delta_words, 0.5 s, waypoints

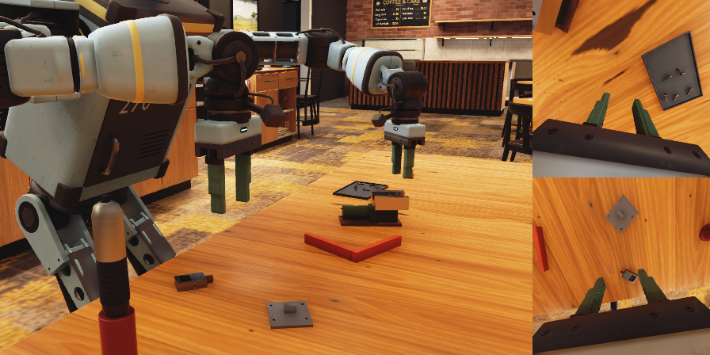R -54 219 759, 0 100 0, -48 0 -88, 58. L 333 296 1266, 0 100 0, -29 0 96, 40. Base. Camera 369, 0 24 97, 100 1 0

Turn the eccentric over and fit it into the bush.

R away 1 L right 0 tipaway 0 B494581499
